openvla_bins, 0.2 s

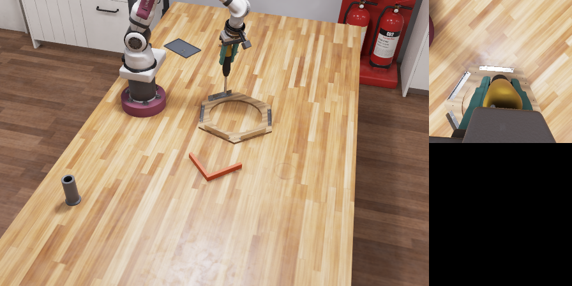R 45 -305 1734, -15 55 82, 90 -27 35, 31. Camera 1107, 2 -75 -66

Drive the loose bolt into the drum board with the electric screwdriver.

128 128 138 128 127 127 0
